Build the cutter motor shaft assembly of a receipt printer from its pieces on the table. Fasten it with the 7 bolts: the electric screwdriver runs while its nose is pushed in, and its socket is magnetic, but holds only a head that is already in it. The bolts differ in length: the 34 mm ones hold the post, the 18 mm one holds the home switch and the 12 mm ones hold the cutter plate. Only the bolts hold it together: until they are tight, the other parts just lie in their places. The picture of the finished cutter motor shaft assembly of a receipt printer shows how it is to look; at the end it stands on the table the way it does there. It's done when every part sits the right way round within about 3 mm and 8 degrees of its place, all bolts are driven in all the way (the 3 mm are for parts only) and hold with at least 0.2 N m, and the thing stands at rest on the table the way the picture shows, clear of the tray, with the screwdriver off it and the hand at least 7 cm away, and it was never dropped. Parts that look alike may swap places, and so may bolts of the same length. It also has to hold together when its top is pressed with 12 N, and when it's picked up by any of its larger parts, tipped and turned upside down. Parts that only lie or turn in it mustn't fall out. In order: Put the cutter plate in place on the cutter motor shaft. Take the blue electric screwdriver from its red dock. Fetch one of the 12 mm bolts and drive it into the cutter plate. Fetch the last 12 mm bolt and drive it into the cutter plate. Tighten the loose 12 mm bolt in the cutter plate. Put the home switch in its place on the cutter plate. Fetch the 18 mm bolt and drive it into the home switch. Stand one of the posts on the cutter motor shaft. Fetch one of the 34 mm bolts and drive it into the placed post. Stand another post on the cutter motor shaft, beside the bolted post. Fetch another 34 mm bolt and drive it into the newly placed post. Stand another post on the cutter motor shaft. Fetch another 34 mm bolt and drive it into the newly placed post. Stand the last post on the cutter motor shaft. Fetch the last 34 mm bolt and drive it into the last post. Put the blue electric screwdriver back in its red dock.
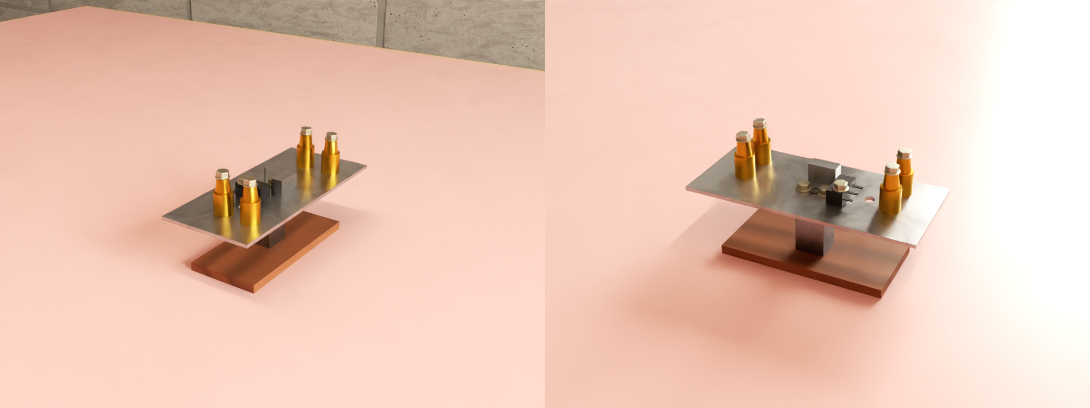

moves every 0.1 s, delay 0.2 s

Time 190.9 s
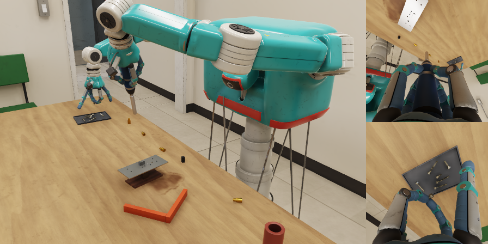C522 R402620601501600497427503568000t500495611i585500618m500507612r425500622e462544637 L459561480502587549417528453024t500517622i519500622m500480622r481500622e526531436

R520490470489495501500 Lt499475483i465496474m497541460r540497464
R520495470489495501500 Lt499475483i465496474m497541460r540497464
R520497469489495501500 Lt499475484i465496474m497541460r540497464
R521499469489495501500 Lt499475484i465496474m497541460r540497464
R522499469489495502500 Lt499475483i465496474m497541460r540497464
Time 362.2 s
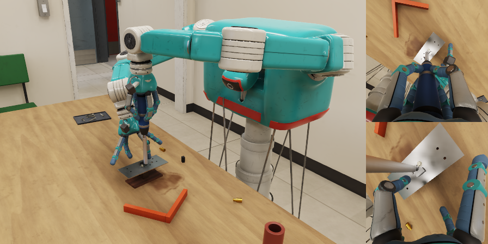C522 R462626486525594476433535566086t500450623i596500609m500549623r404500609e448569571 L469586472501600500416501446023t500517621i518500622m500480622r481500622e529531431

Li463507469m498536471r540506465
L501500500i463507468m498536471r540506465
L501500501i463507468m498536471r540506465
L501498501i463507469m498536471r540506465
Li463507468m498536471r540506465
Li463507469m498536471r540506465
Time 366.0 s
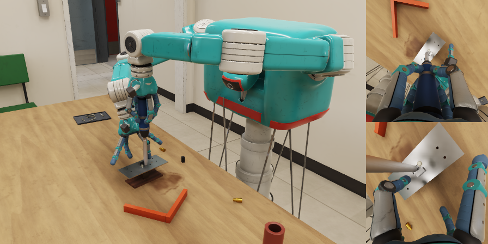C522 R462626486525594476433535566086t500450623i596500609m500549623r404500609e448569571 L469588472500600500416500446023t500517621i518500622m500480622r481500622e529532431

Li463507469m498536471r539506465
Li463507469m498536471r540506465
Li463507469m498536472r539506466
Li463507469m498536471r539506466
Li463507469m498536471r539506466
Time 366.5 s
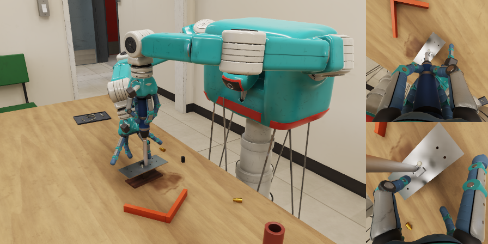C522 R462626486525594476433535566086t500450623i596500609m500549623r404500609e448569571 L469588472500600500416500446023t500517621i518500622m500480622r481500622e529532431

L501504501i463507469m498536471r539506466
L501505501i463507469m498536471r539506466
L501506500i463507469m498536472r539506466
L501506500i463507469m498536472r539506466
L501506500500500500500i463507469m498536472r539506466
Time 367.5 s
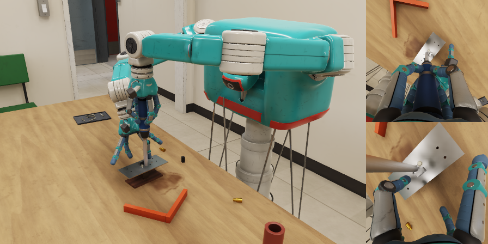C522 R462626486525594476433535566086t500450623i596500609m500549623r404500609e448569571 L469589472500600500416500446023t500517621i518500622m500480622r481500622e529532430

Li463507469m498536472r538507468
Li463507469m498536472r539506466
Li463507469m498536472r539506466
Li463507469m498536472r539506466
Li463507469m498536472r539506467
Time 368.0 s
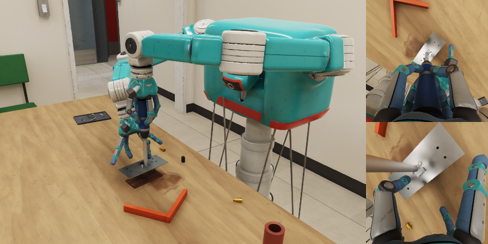C522 R462626486525594476433535566086t500450623i596500609m500549623r404500609e448569571 L469589472500600500416500446023t500517621i518500622m500480622r481500622e528533431

Li463507469m498536472r539506467
Li463507469m498536472r539506467
Li463507469m498536472r539506466
L501502500i463507469m498536472r539506466
L501497500i463507469m498536472r539506467
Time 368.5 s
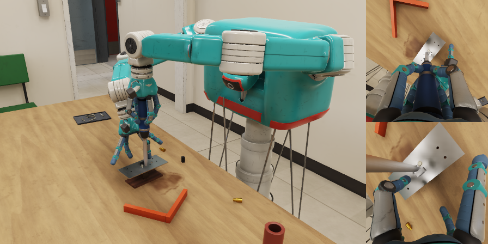C522 R462625486525594476433535566086t500450623i596500609m500549623r404500609e448569571 L469589472500600500416500446023t500517621i518500622m500480622r481500622e528533431

L500495500i463507469m498536471r539507467
Li463507469m498536472r539507467
L500504501i463507469m498536472r539506467
L500510501i463507469m498536472r539506467
L501510501i463507469m498536472r539506466
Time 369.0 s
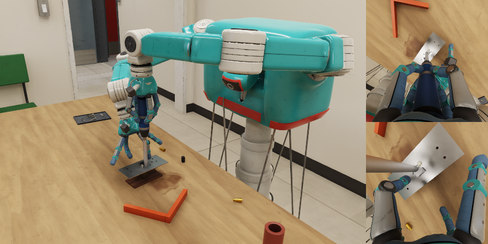C522 R462626486525594476433535566086t500450623i596500609m500549623r404500609e448569571 L469588472500600500416500446023t500517621i518500622m500480622r481500622e529532431

Li463507469m498536472r539506466
L500504500t499473481i463507469m498536472r539507467
L500500500t500473480i462500468m500539467r538500468
L501499500
hold
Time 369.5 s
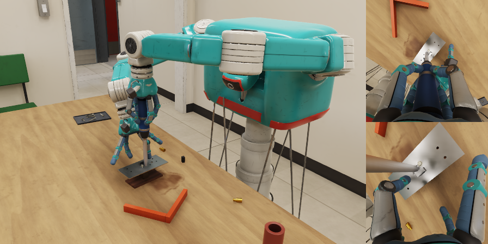C522 R462626486525594476433535566086t500450623i596500609m500549623r404500609e448569571 L469589472500600500416500446023t500517621i518500622m500480622r481500622e528532431

hold
hold
hold
hold
R500502500
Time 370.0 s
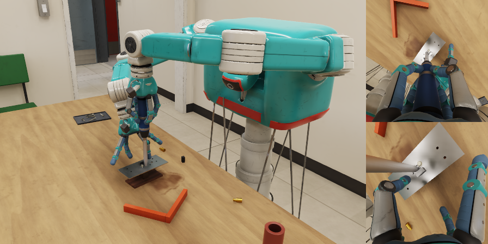C522 R462626486525594476433535566086t500450623i596500609m500549623r404500609e448569571 L469588472500600500416500446023t500517621i518500622m500480622r481500622e529532431

R500506501
R500508501
R500506501
R500504500 L500497500
R501503500 L501493500
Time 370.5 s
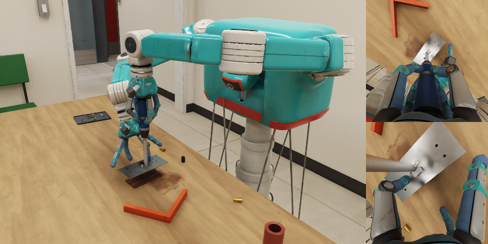C522 R462628486525594476433535566086t500450623i596500609m500549623r404500609e448570571 L469588472500600500416500446023t500517621i518500622m500480622r481500622e529532431

R501503500 L501489500r539500467
L500483500
L501483500
Rt500502500 L501488500
L501492500
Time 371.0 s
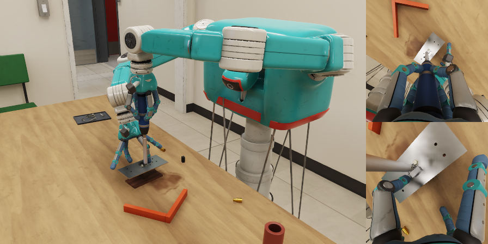C522 R462629486526593475433536565087t500449623i596500609m500549623r404500609e449571571 L469585472500600500416500446023t500517621i518500622m500480622r481500622e529530431

hold
Rt500502501
hold
hold
hold
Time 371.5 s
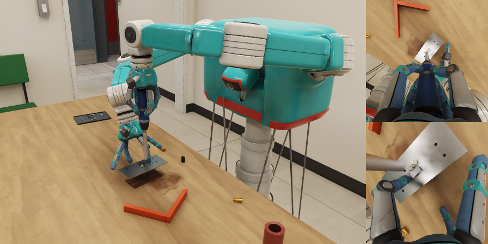C522 R462629486526593475433536565087t500449623i596500609m500549623r404500609e449571571 L469582472500600500416500446023t500517621i518500622m500480622r481500622e529529431

R501502501t500503501
hold
hold
hold
hold
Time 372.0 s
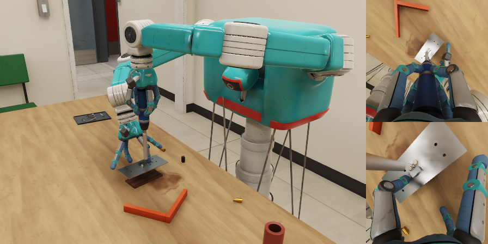C522 R462629486526593475433536565087t500450623i596500609m500549623r404500609e449571571 L469582472500600500416500446023t500517621i518500622m500480622r481500622e529529431

Rt500503500
hold
hold
hold
Rt500504500
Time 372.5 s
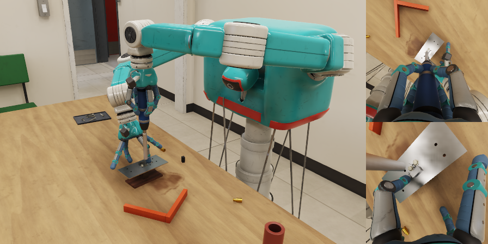C522 R462629486526593475433536565086t500450623i596500609m500549623r404500609e449571571 L469582472500600500416500446023t500517621i518500622m500480622r481500622e529529431

hold
hold
hold
hold
hold
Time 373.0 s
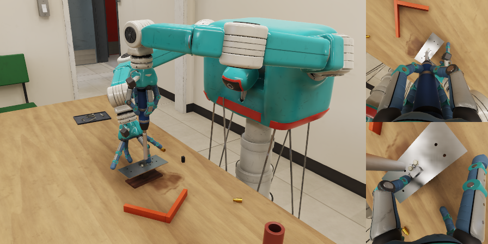C522 R462629486526593475433536565086t500450623i596500609m500549623r404500609e449571571 L469582472500600500416500446023t500517621i518500622m500480622r481500622e529529431

hold
hold
hold
hold
Rt500504501
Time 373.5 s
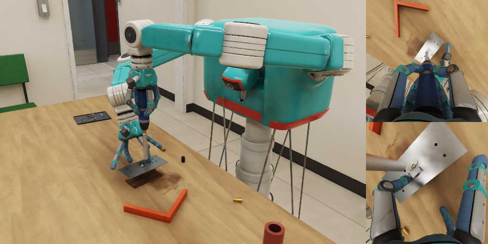C522 R462629486526593475433536565086t500450623i596500609m500549623r404500609e449571571 L469582472500600500416500446023t500517621i518500622m500480622r481500622e529529431

hold
hold
hold
hold
hold
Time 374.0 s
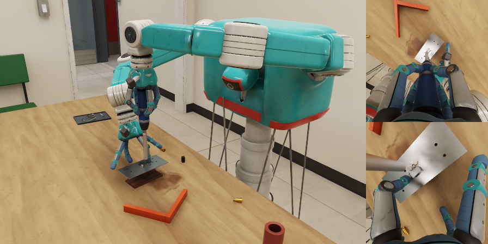C522 R462629486526593475433536565086t500450623i596500609m500549623r404500609e449571571 L469582472500600500416500446023t500517621i518500622m500480622r481500622e529529431

R501501501
R501497501
R501493501t500504500
R501490501
R501489500t500500499 L500497500
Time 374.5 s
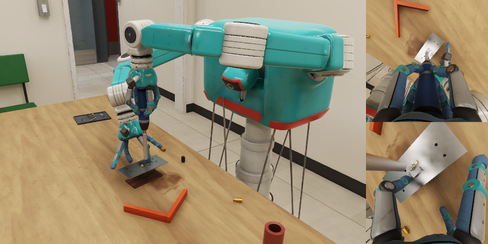C522 R462629486526593475433536565085t500451624i596500609m500549623r404500609e449571571 L469582472500600500416500446023t500517621i518500622m500480622r481500622e529529431

R501492500t500497499 L497498498
Rt500497500 L495498496
L495499496499499501500
Rt500499500 L497499498
L499498499
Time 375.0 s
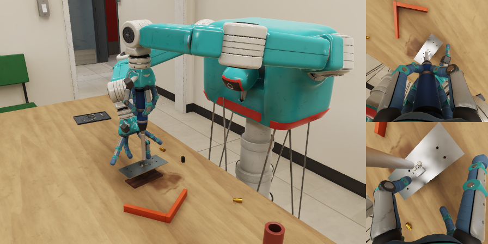C522 R462626486525594476433535566084t500452623i596500609m500549623r404500609e448569571 L468582471500600500416500446023t500517621i518500622m500480622r481500622e529529431

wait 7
Li462501468
Li462501468r539501467
Li462501468r539501467
Li462501468r539501467
Li462501468r539501467
Li462501468r539501467
Li462501468m499539468r539501467
Li462501468r539501467
Li462501468r539501467
Li462501468r539501467
Li462501468r539501467
Li462501468r539501467
Li462501468r539501467
Li462501468r539501467
Li462501468r539501467
Li462501468m499539468r539501467
Li462501468m499539468r539501467
Li462501468m499539468r539501467
Li462501468m499539468r539501467
Li462501468m499539468r539501467
Li462501468m499539468r539501467
Li462501468m499539468r539501467
Li462501468m499539468r539501467
Li462501468m499539468r539501467
Li462501468m499539468r539501467
Li462501468m499539468r539501467
Li462501468m499539468r539501467
Li462501468m499539468r539501467
Li462501468m499539468r539501467
Li462501468m499539468r539501467
Li462501468m499539468r539501467
Li462501468m499539468r539501467
Li462501468m499539468r539501467
Li462501468m499539468r539501467
Li462501468m499539468r539501467
Li462501468m499539468r539501467
Li462501468m499539468r539501467
Li462501468m499539468r539501467
Li462501468m499539468r539501467
L501500501i462501468m499539468r539501467
L501503502i462501468m499539468r539501467
L501505502i462501468m499539468r539501467
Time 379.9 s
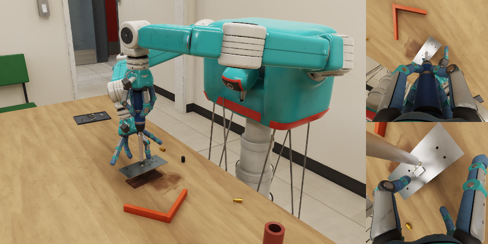C522 R462626486525594476433535566085t500451623i596500609m500549623r404500609e448569571 L467582470499600499416499446023t500517621i518500622m500480622r481500622e528529432

L501503501i462501468m499539468r539501467
L501501501i462501468m499539468r539501467
L501500501i462501468m499539468r539501467
L501500501i462501468m499539468r539501467
Li462501468m499539468r539501467
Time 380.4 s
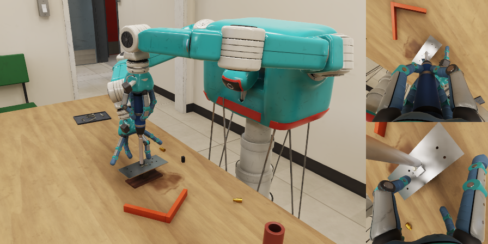C522 R462626486525594476433535566085t500451623i596500609m500549623r404500609e448569571 L467585470499600499416499446023t500517621i518500622m500480622r481500622e528530432

L501499500i462501468m499539468r539501467
Li462501468m499539468r539501467
Li462501468m499539468r539501467
Li462501468m499539468r539501467
Li462501468m499539468r539501467
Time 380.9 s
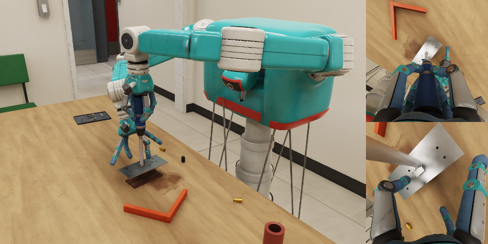C522 R462626486525594476433535566085t500451623i596500609m500549623r404500609e448569571 L467586470499600499416499446023t500517621i518500622m500480622r481500622e528531432

Li462501468m499539468r539501467
L501500501i462501468m499539468r539501467
L501503501i462501468m499539468r539501467
L501504501i462501468m499539468r539501467
L501506501i462501468m499539468r539501467
R500499500 Li462501468m499539468r539501467
Li462501468m499539468r539501467
L501503500i462501468m499539468r539501467
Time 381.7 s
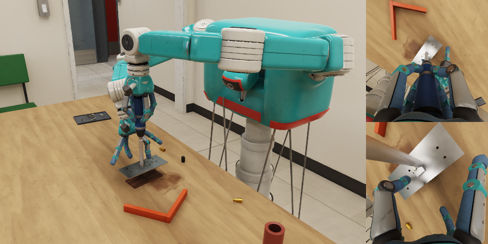C522 R462626486525594476433535566085t500451623i596500609m500549623r404500609e448569571 L467587470499600499416499446023t500517621i518500622m500480622r481500622e528531432

L501504499i462501468m499539468r539501467
Li462501468m499539468r539501467
Li462501468m499539468r539501467
L500504499i462501468m499539468r539501467
Li462501468m499539468r539501467
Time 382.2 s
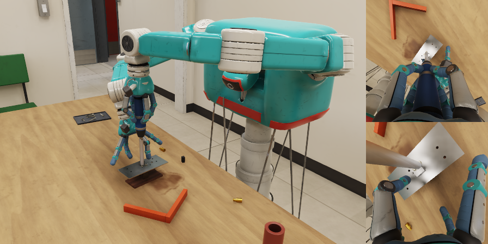C522 R462626486525594476433535566085t500451623i596500609m500549623r404500609e448569571 L467587471499600500416499446023t500517621i518500622m500480622r481500622e528532431

Li462501468m499539468r539501467
Li462501468m499539468r539501467
Li462501468m499539468r539501467
L501505499i462501468m499539468r539501467
Li462501468m499539468r539501467
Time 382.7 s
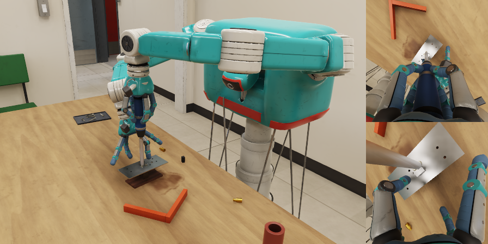C522 R462626486525594476433535566085t500451623i596500609m500549623r404500609e448569571 L467587471499600500416499446023t500517621i518500622m500480622r481500622e528532432

L501504499i462501468m499539468r539501467
Li462501468m499539468r539501467
Li462501468m499539468r539501467
Li462501468m499539468r539501467
Li462501468m499539468r539501467
